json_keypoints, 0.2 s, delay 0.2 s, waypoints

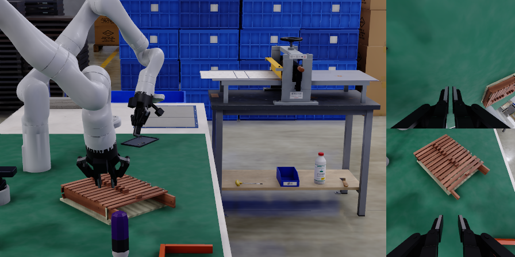R 389 -288 171, 0 50 -86, 100 0 0, 28. L 411 503 103, -17 -48 -86, 52 -79 34, 6. Camera 585 -1731 669, 2 97 -24, 100 -2 0
{"right": {"points": [389.4, -347.9, 275.1, 365.3, -287.6, 171.4, 413.4, -287.5, 171.5]}, "left": {"points": [431.2, 560.7, 206.0, 417.9, 492.4, 107.3, 404.3, 513.0, 98.4]}}

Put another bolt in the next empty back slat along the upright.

{"right": {"points": [390.0, -346.9, 275.8, 364.9, -287.8, 171.5, 413.8, -287.6, 171.3]}, "left": {"points": [424.1, 637.9, 200.1, 423.9, 595.6, 86.9, 400.6, 611.2, 84.6]}}
